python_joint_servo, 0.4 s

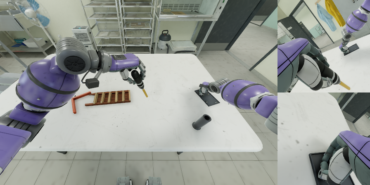R joints 85 50 -85 50 57 -30 46, 620 -473 759, 3 -1 -100, 92 -40 4, 0, tips 17 39 106, 19 52 108, 6 44 74, -10 40 66. L joints 70 37 -35 128 65 -67 4, 453 3 1053, 20 -35 -92, -44 80 -40, 22, tips 15 -25 125, 24 -62 125, 6 -61 126, -10 -43 56. Torso joints 431. Base. Head 0 50. Camera 163 0 1308, 64 0 -77, 0 -100 0
right.servo_j([1.488, 0.874, -1.490, 0.873, 0.995, -0.518, 0.796])
right.gripper.move(0.000)
right.move_thumb(0.017, 0.039, 0.106)
right.move_index(0.019, 0.052, 0.108)
right.move_middle(0.006, 0.044, 0.074)
right.move_ring(-0.010, 0.040, 0.066)
left.servo_j([1.214, 0.640, -0.605, 2.229, 1.142, -1.168, 0.074])
left.gripper.move(0.022)
left.move_thumb(0.015, -0.025, 0.125)
left.move_index(0.024, -0.062, 0.125)
left.move_middle(0.006, -0.061, 0.126)
left.move_ring(-0.010, -0.043, 0.056)
torso.move(0.431)
base.move(0.000, 0.000, 0.000)
head.move(0.000, 0.873)

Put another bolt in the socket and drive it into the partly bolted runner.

right.servo_j([1.500, 0.906, -1.482, 0.936, 0.955, -0.563, 0.848])
right.move_thumb(0.018, 0.041, 0.104)
right.move_index(0.020, 0.048, 0.106)
right.move_middle(0.006, 0.044, 0.072)
right.move_ring(-0.010, 0.040, 0.064)
left.servo_j([1.215, 0.640, -0.604, 2.230, 1.143, -1.169, 0.075])
left.gripper.move(0.007)
left.move_thumb(0.016, -0.047, 0.118)
left.move_index(0.022, -0.052, 0.122)
left.move_middle(0.006, -0.050, 0.122)
